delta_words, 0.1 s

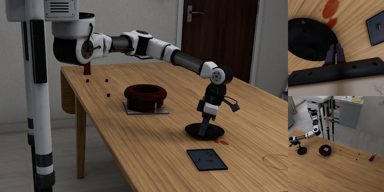R 231 554 1385, -23 97 4, -16 0 -99, 6. Base. Camera 1347, 1 29 96, 100 -3 0

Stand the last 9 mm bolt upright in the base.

R down 3 close 3 B500500500
